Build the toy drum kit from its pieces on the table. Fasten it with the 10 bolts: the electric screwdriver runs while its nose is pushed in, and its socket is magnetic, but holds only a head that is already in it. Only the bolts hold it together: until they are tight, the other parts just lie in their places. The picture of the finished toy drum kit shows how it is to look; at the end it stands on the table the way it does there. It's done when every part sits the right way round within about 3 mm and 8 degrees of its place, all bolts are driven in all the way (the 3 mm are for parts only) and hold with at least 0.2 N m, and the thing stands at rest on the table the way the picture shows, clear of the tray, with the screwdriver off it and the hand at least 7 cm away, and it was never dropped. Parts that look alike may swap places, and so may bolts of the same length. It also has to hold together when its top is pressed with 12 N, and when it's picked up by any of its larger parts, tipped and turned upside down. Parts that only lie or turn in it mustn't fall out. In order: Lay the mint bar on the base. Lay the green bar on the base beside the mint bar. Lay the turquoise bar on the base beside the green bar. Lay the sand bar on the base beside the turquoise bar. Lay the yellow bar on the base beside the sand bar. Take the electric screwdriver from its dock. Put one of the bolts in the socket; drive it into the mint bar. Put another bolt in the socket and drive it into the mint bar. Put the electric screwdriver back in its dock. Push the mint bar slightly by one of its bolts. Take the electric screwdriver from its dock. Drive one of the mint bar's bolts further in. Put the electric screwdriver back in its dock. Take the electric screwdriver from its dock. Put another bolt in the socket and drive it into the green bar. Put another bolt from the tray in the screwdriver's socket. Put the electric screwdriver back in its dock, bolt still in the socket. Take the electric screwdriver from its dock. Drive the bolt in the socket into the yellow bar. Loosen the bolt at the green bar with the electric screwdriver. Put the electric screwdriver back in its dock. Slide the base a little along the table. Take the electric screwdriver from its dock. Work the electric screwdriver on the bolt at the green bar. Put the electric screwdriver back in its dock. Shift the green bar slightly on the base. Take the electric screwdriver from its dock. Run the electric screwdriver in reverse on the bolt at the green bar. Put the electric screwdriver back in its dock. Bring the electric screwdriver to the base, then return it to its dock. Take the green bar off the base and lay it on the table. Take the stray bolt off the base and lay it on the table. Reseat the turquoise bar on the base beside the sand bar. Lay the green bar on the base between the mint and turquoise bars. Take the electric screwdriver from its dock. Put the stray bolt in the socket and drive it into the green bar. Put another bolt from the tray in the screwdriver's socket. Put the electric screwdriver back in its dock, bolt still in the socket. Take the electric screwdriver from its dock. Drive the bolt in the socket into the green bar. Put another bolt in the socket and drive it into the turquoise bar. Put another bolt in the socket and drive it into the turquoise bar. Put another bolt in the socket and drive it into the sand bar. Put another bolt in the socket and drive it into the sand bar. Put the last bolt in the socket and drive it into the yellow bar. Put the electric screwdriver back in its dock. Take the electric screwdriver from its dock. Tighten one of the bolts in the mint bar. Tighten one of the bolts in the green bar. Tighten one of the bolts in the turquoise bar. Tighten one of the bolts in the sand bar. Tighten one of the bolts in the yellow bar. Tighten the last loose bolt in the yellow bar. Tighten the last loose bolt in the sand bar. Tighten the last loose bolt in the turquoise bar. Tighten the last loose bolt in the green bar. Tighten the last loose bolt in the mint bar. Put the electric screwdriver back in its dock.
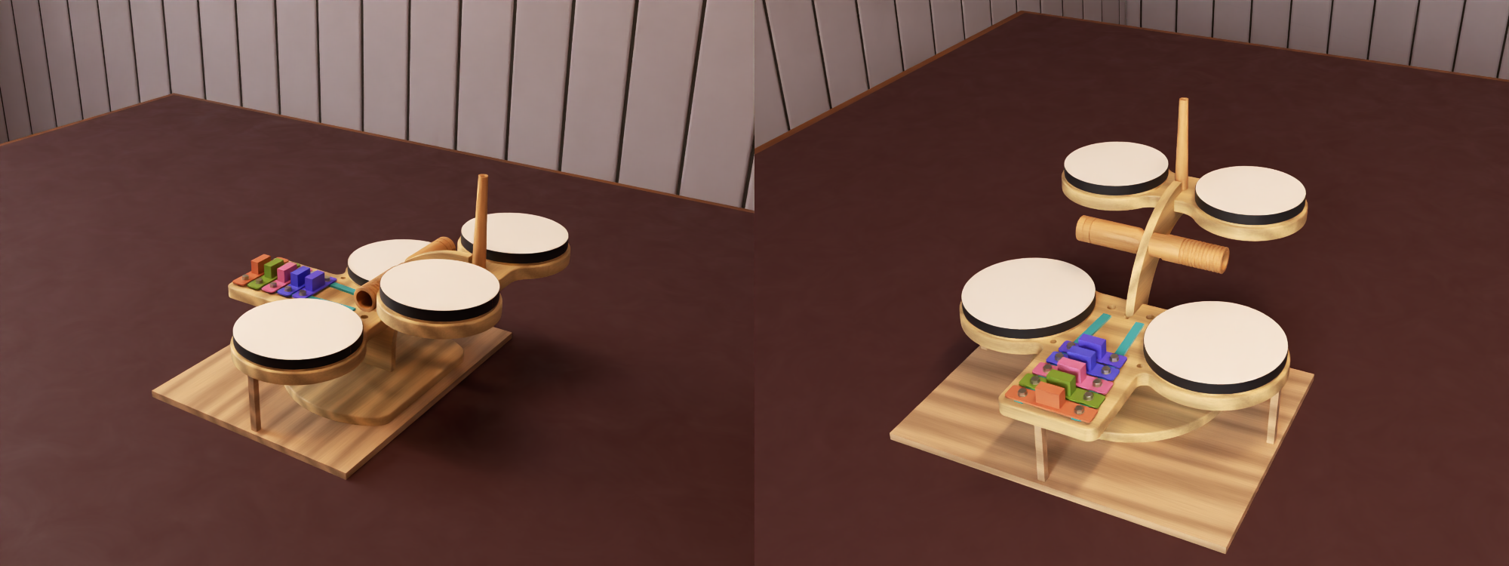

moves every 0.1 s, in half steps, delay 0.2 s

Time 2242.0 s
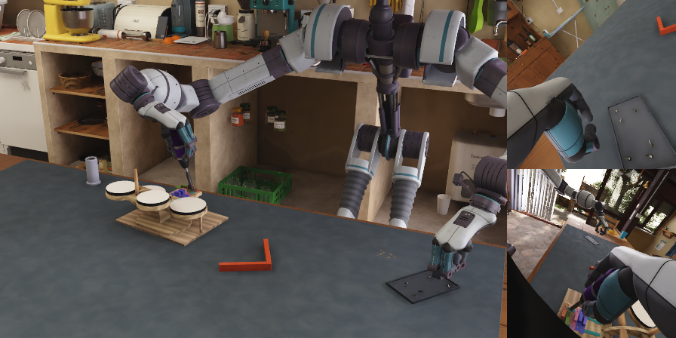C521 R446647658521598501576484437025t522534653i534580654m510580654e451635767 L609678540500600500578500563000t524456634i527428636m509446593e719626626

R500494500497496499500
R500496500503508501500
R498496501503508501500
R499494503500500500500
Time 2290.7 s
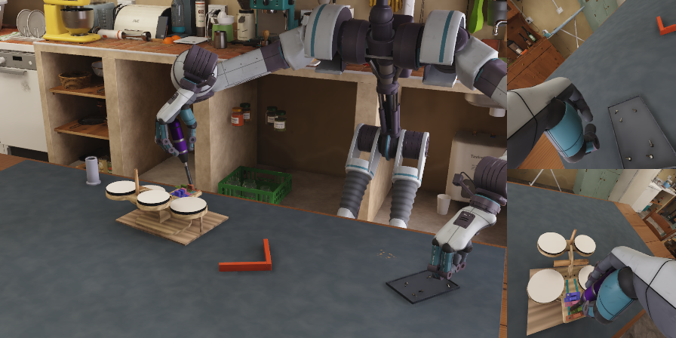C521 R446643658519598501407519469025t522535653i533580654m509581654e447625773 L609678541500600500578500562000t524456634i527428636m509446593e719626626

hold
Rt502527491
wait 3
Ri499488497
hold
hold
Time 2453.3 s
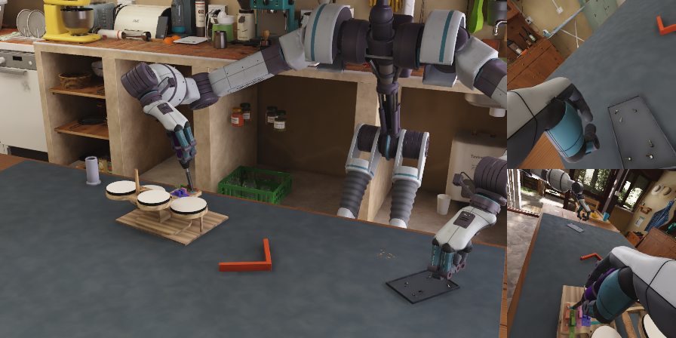C521 R447648660520598503558491419025t522536653i533580654m509582654e450631778 L609678541500600500578500563000t524456634i527428636m509446593e719626626

hold
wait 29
R499498503500502500500
R501498502502508499500
hold
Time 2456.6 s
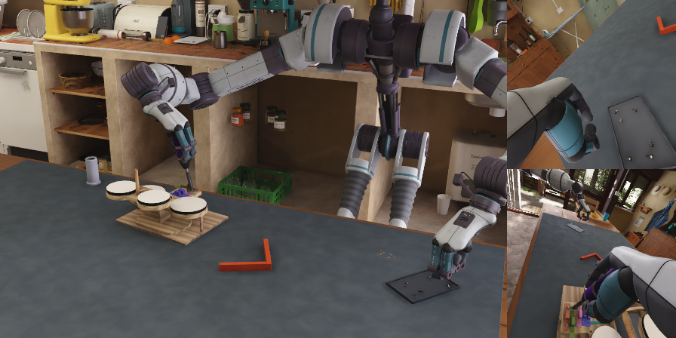C521 R447648660520598503557491419025t522536653i533580654m509582654e450631778 L609678540500600500578500563000t524456634i527428636m509446593e719626626

R500496500500496500500
hold
R499496498500504500500
R499496498502508499500
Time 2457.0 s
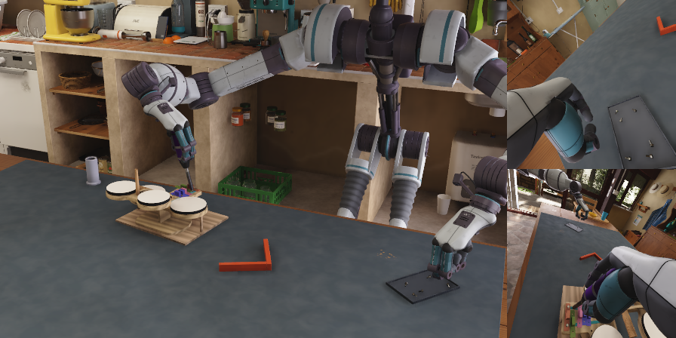C521 R447648660520598503557491418025t522536653i533580654m509582654e450631778 L609678541500600500578500563000t524456634i527428636m509446593e719626626

R500496500500496500500t502527491
R500496500
R501496497500504500500
R499496498500510500500
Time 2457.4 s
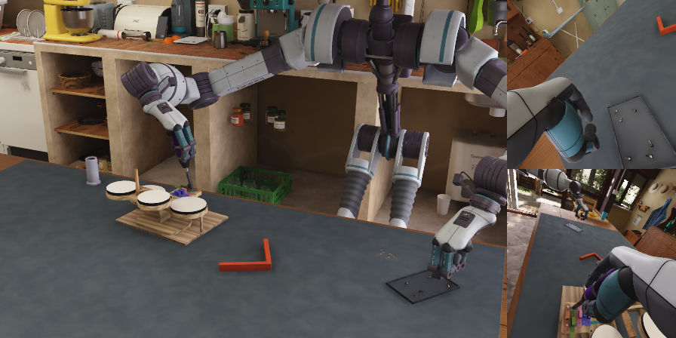C521 R447648660520598503557491418025t522536653i533580654m509582654e450631778 L609678541500600500578500563000t524456634i527428636m509446593e719626626

R501496502498498501500
R499494503
R500494500502502499500
R499494498502508499500
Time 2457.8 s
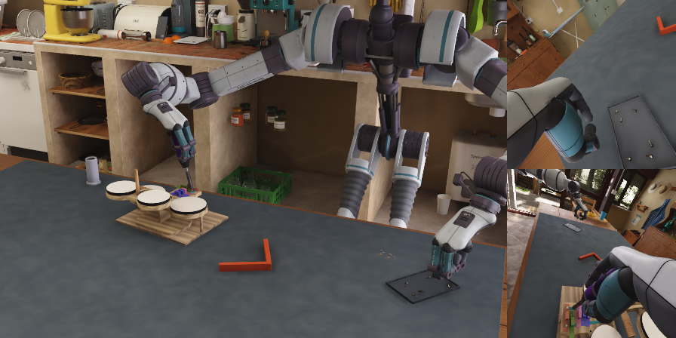C521 R447648660520598502556491418025t522536653i533580654m509582654e450631778 L609678541500600500578500563000t524456634i527428636m509446593e719626626

R500496500500504500500
R499498503498498501500
R499498503500496500500
R500498500
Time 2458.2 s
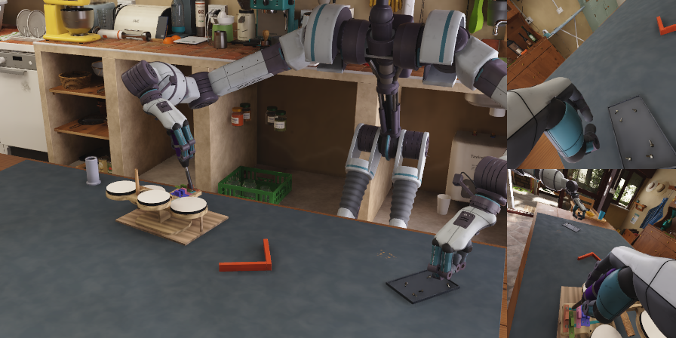C521 R447647659520598502554491416025t522536653i533580654m509582654e450630779 L609678541500600500578500563000t524456634i527428636m509446593e719626626

hold
hold
hold
hold
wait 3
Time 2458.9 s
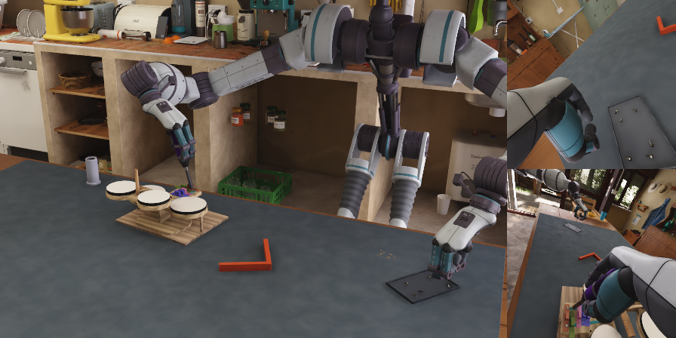C521 R447647659520598503555491417025t522536653i533580654m509582654e450630778 L609678541500600500578500562000t524456634i527428636m509446593e719626626

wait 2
Ri498488497
R500496500
R498494501
R498490501t502526491
R497486499m500488495
R500478500500506504500
R507470500503516508500t502525492
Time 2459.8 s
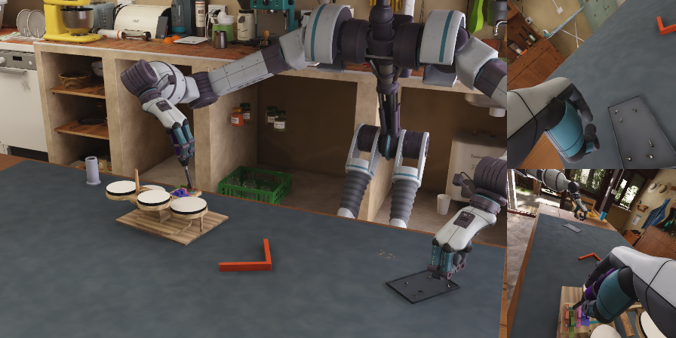C521 R446645659520598503555491417025t522536653i533580654m509582654e450630778 L609678541500600500578500563000t524456634i527428636m509446593e719626626

R515464502503530512500
R522460501505542516500
R522462501505550516500
R519470500502552515500
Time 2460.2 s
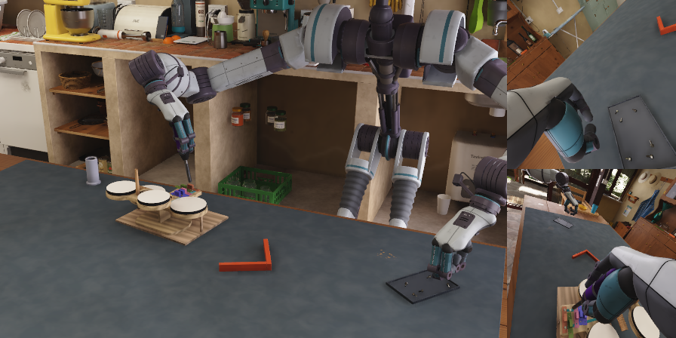C521 R448640660513599503538498408025t522536653i533580654m509582654e448624784 L609678541500600500578500562000t524456634i527428636m509446593e719626626

R514480500500550512500i498489497
R513484502502546511500
R511486503501540509500
R510490501500528507500
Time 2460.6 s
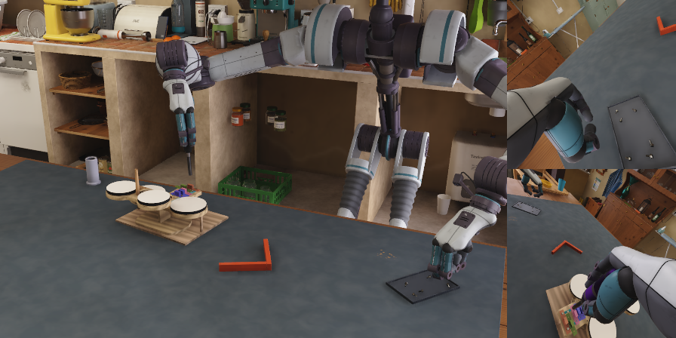C521 R451635660505600502503502400025t522536653i533580654m509582654e447616791 L609678541500600500578500562000t524456634i527428636m509446593e719626626

R507494500499516503500
R502496499498508501500
hold
R500498500
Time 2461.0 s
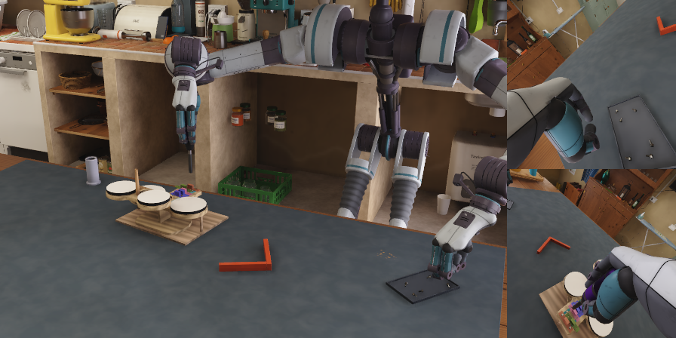C521 R453634659502600502488502401025t522536653i533580654m509582654e447614793 L609678541500600500578500563000t524456634i527428636m509446593e719626626

hold
hold
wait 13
R496498505
R487496510501504502500
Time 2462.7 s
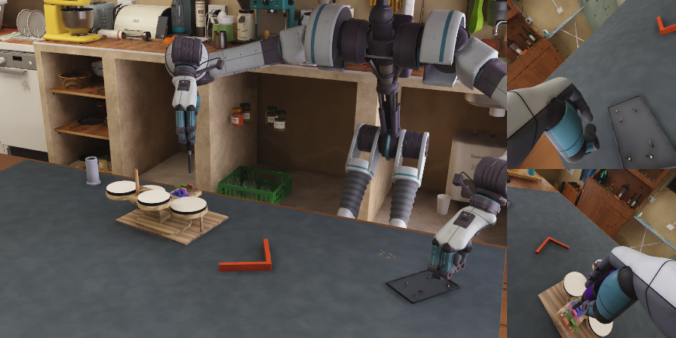C521 R452634659502600501488502401025t522536653i533580654m509582654e447614793 L609678541500600500578500562000t524456634i527428636m509446593e719626626

R472494520503512501500t501524492
R450494533502518499500
R430494543500524500500e511480548
R420492552500528500500t502525492i498488496e520520539
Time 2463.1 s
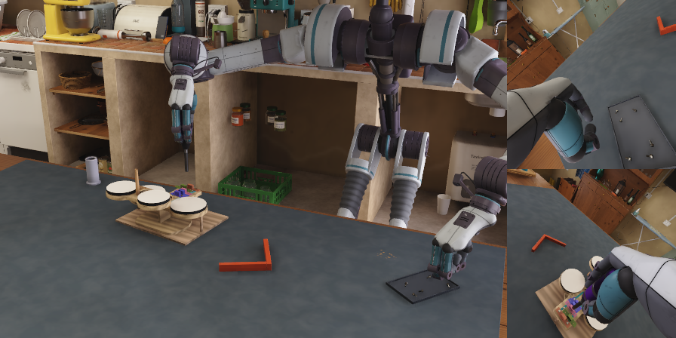C521 R445634665502600502479503402025t522536653i533580654m509582654e447609798 L609678540500600500578500562000t524456634i527428636m509446593e719626626

R416494554500530500500
R415494553501532502500
R417490552501532502500e515528521
R417490559501530502500
